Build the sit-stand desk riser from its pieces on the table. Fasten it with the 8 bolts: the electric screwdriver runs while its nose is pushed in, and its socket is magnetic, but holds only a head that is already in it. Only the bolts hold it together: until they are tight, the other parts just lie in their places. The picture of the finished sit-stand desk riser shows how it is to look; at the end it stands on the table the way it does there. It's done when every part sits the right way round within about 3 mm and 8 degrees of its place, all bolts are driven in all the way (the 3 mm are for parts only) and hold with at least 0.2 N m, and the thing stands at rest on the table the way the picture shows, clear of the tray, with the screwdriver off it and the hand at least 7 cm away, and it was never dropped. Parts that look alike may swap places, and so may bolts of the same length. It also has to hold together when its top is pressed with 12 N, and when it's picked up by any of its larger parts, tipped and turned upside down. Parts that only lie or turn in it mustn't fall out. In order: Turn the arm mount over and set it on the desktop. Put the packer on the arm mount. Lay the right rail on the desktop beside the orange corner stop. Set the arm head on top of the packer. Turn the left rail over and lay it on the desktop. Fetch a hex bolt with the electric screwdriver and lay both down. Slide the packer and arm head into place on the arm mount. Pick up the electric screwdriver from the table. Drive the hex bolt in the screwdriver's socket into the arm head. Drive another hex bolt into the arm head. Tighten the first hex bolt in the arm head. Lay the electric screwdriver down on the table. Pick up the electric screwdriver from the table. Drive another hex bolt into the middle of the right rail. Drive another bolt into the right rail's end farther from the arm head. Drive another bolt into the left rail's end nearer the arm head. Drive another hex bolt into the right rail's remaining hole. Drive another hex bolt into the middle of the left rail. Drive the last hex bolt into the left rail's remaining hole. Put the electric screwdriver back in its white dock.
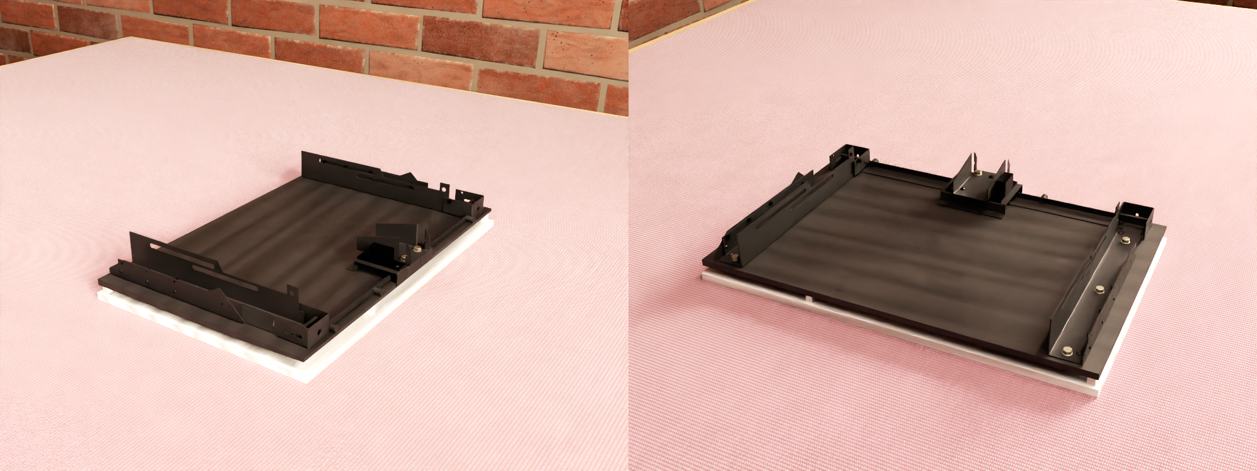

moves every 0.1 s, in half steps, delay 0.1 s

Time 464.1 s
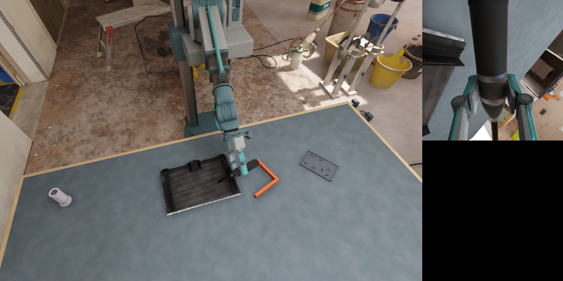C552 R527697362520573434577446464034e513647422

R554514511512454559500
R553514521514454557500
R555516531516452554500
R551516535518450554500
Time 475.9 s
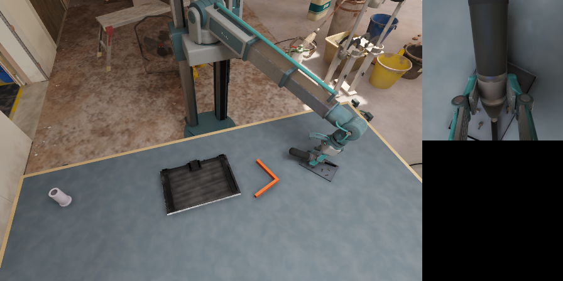C552 R605716389467594507519499598034e611657405

R510508531524540484500
R506504517542532480500
R505502507555526478500
R505500503555520478500
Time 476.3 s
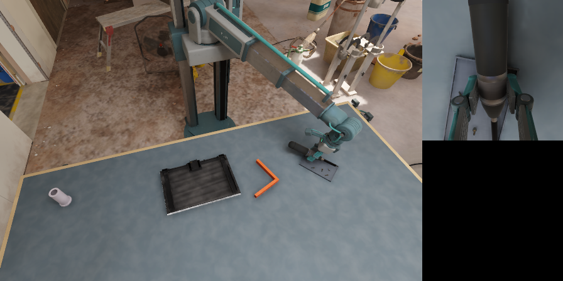C552 R606718395479595521539489591034e606658403

R504498501546514483500
R504498501522506495500
R504498501489496510500
R505500503461488522500
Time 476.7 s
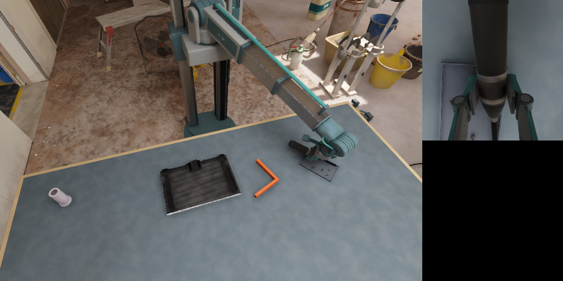C552 R606719396492589545544462581034e600662391

R505500503443482528500
R504500501436478531500
R504500501434476532500
R504498501434476532500
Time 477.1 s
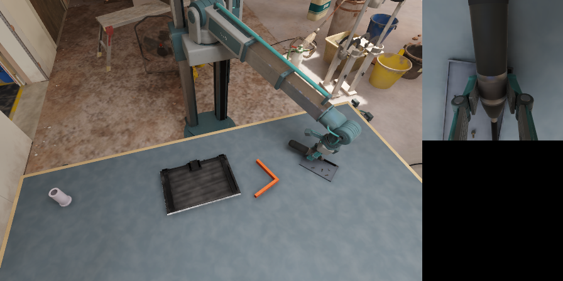C552 R606718396479595521542490590034e606658404

R504498501436476531500
R504498499438478531500
R504498499445478528500
R502496500457482522500
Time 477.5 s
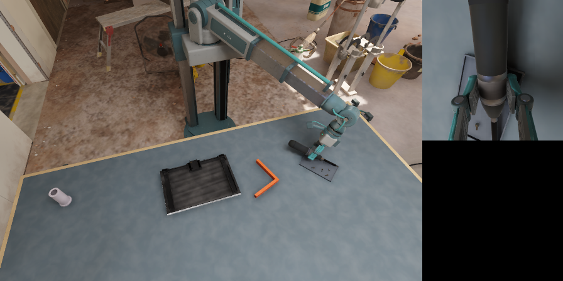C552 R607717396463591484531529591034e614660424

R498494502474488516500
R493492505493496507500
R487488506514502500500
R485484506534508495500
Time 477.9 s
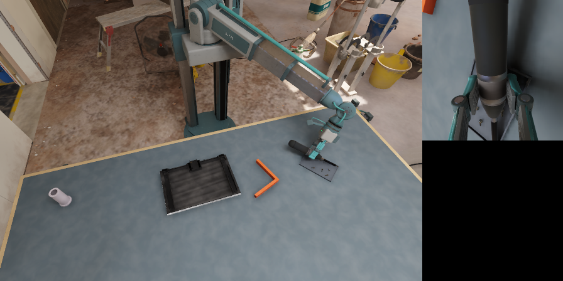C552 R606716396456583465522548585034e616664434

R486480504549514491500
R490480503553516491500
R494482503545514492500
R494488503531510494500
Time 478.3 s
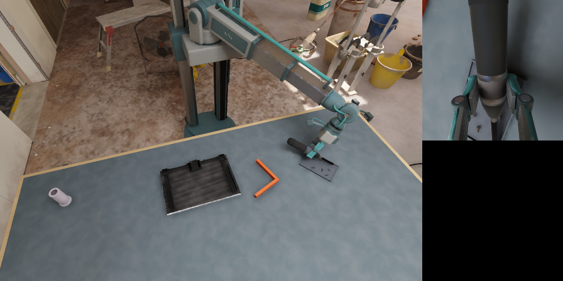C552 R604715397458590486528528592034e614659424

R496492503518506496500
R498494500
hold
hold
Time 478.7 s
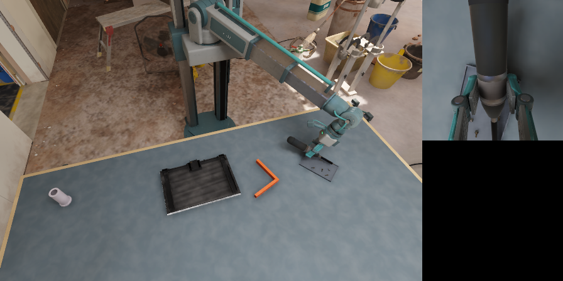C552 R603714397461592500533514593034e612656417

hold
hold
hold
hold
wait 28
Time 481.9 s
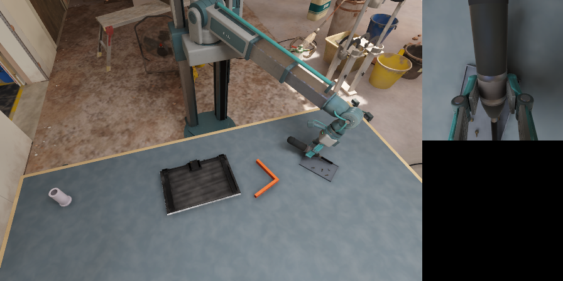C552 R603714397461592500533514593034e612656416

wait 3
R500494500
R495478493502504500500
R487462482504512499500
R471462454508528497500
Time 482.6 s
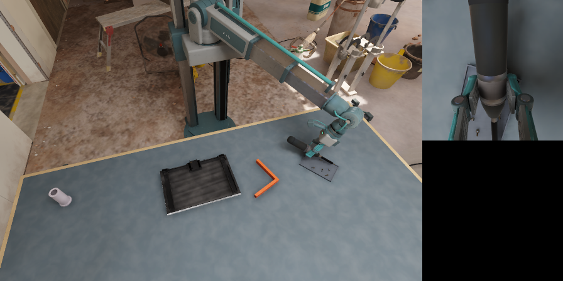C552 R603712397461592501534513593034e612656416

R457474427514542496500
R446488407518552496500
R442496401520558497500
R442496403520558501500
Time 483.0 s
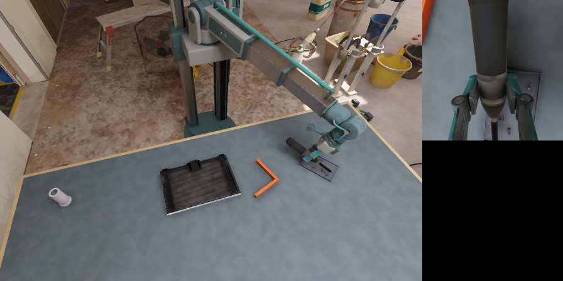C552 R597709387465592516554506584034e606652401

R445496411518554501500
R455494426515542504500
R466496446510530503500
R481496468
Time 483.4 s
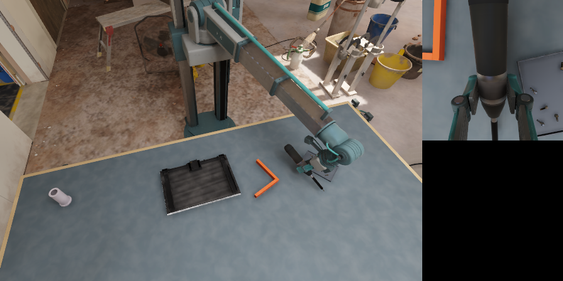C552 R589708374472590533575499566034e596653378

R490496485504508501500
hold
hold
hold
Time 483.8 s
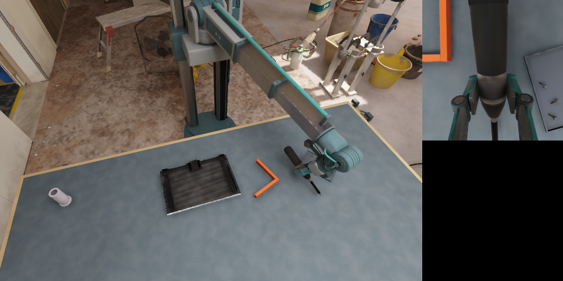C552 R587708372473589537578498562034e594653372

hold
hold
hold
hold
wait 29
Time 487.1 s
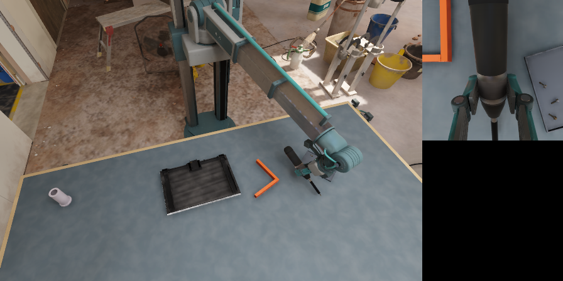C552 R587708372473589537578498562034e593653372

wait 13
R500492500
R499474504500502500500
R491454509498504500500
R474444514488516500500
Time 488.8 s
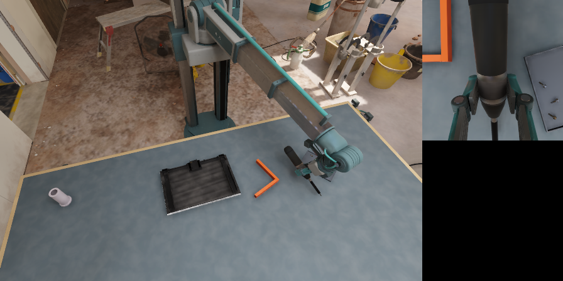C552 R587707372473589537578498562034e593653372

R456446516476528499500
R440460517464542499500
R430472518457552496500
R425478515457558494500
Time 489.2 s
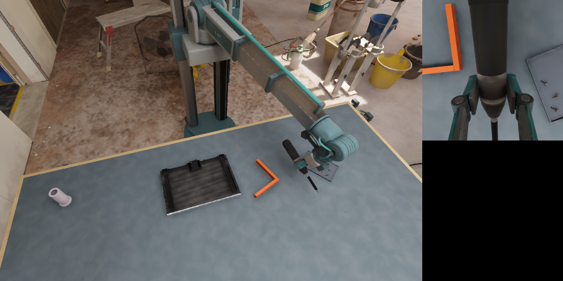C552 R582700374477593530585504552034e586644378

R423480513456560492500
R421480509458560488500
R422482509460562485500
R423482511461562481500
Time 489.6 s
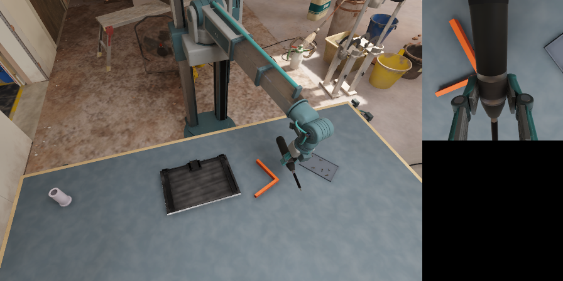C552 R570698377488598513597509520034e569638391

R425482513465562479500
R423482511466562476500
R423480511468562474500
R423480511470562470500
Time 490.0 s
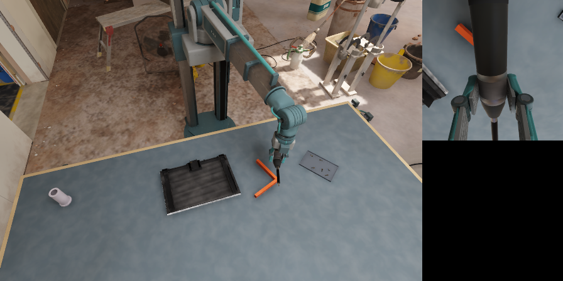C552 R560696379500600494599499485034e552636403

R423480515469560468500
R423480515471560464500
R426480517472560461500
R425480515476558459500
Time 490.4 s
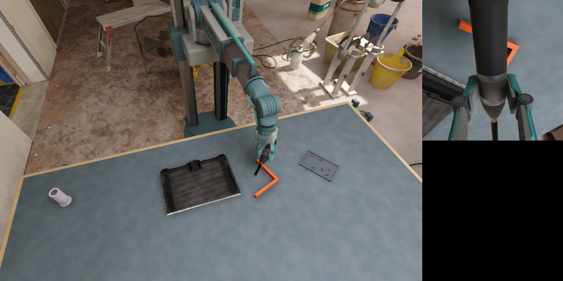C552 R549694381512596475587478456034e535635416

R423480513478556457500
R423478511479554452500
R423476511481554450500
R422478509483552448500
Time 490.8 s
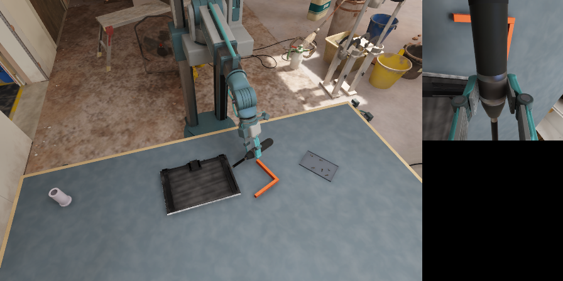C552 R539692383523588458562453436034e520636429

R421480509484550446500
R421482509486548443500
R421482511486546441500
R422482509487544439500
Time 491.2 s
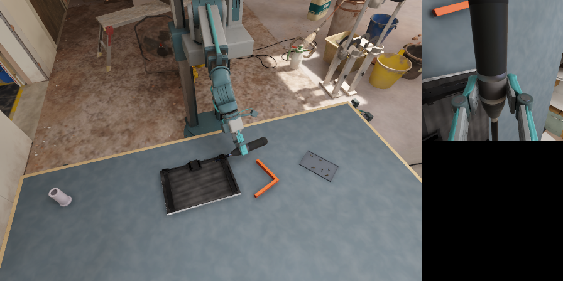C552 R528688383533575443526434429034e505639439

R421480509489542437500
R423480511491538435500
R423480513493536434500
R425482511495532434500
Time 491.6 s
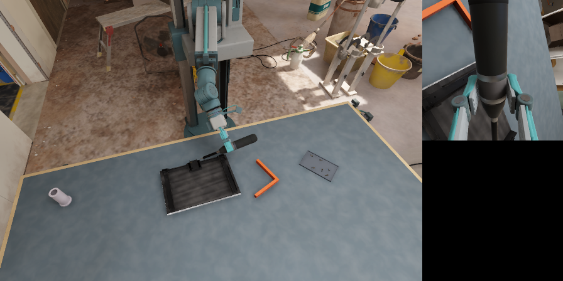C552 R517685384541558430486428432034e491644447

R441486508497524448500
R464490503497514466500
hold
R496496501
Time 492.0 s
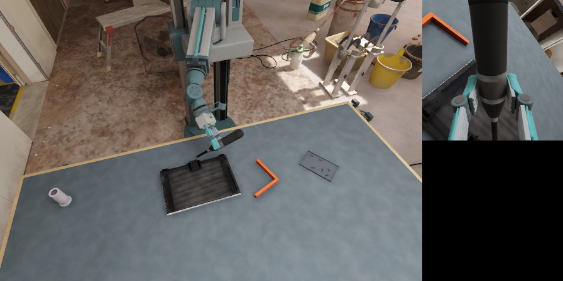C552 R507682385546543423456436438034e481649452

hold
hold
hold
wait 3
R500498500498500498500
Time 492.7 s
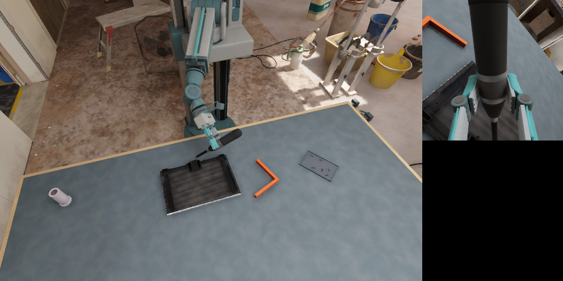C552 R507681385546542422454437438034e480649452

hold
hold
hold
R500498502500500500500
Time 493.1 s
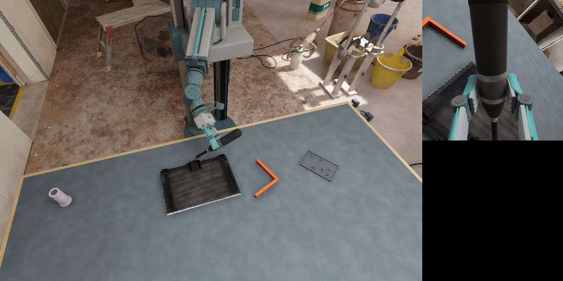C552 R507681385546541422453436439034e480650452

hold
hold
hold
hold
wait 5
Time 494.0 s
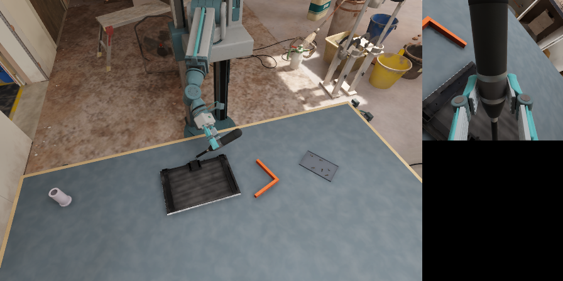C552 R507681385546541422453436439034e480650453

hold
hold
hold
hold
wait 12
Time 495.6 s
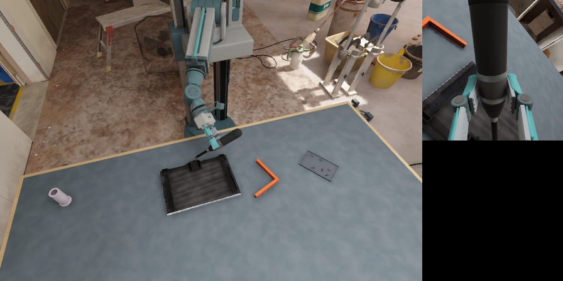C552 R507681385546541422453436439034e480650453

hold
hold
hold
hold
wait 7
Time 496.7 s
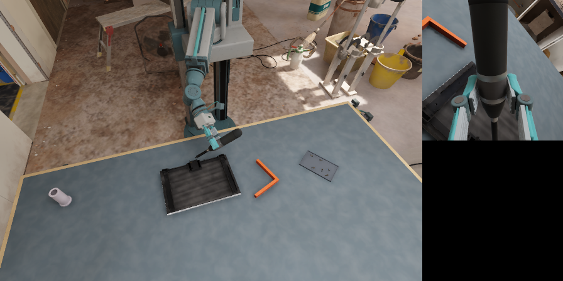C552 R507681385546541422453436439034e480650453

hold
hold
hold
hold
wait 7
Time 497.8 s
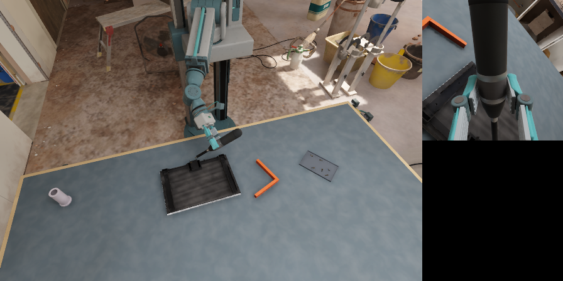C552 R507681385546541422453436439034e480650453

hold
hold
hold
hold
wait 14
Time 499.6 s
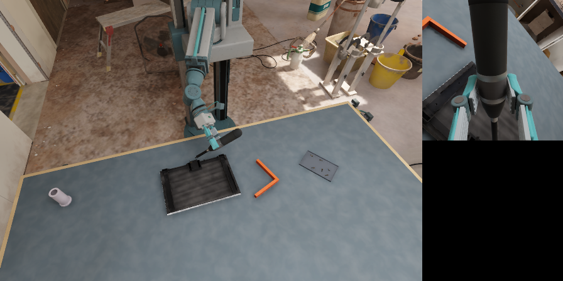C552 R507681385546541422453436439034e480650453

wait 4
R491498493499500496500
R477496481500498488500
R463494479503494475500
R452490491504488459500
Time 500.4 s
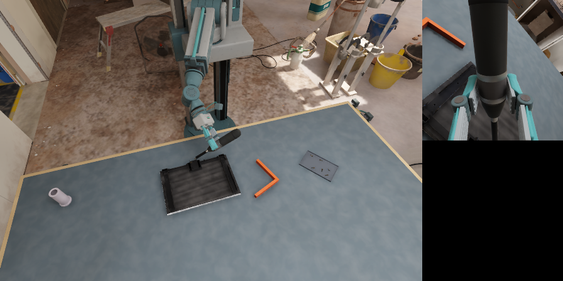C552 R505681384548540422452438438034e479650452

R447486508507482447500
R445482522508480440500
R443482526509478438500
R443482526513474438500
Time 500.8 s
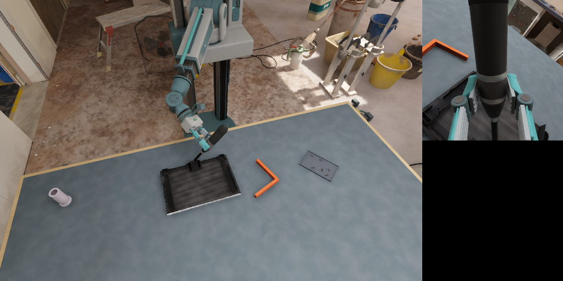C552 R497678385564527428443455432034e466654447

R443482524516472439500
R443482522518470439500
R446486522517470445500
R450496519516472453500
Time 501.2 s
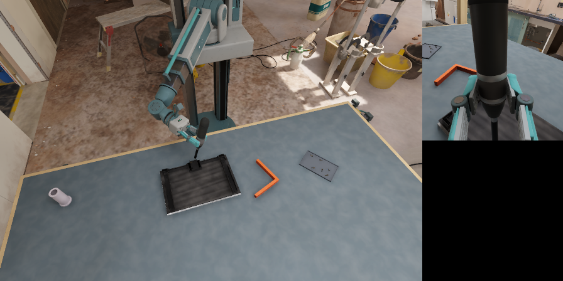C552 R487675389580509440443480420034e450661443

R462512513513478466500
R477532507509484477500
R488542504
R496538503
